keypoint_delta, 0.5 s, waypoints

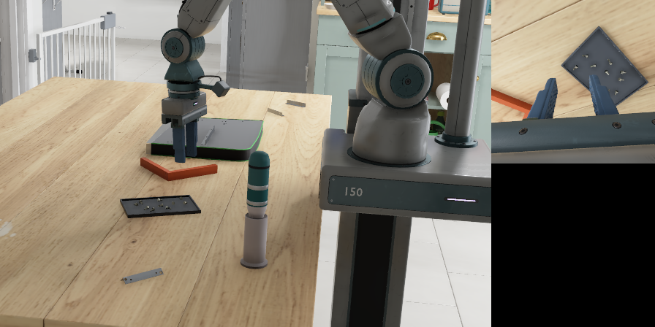R -101 477 1611, 5 100 0, -40 2 -92, 40. Base. Camera 581, 1 29 96, 100 -4 0

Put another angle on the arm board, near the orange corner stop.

R482514307468501506525498496 B500500500
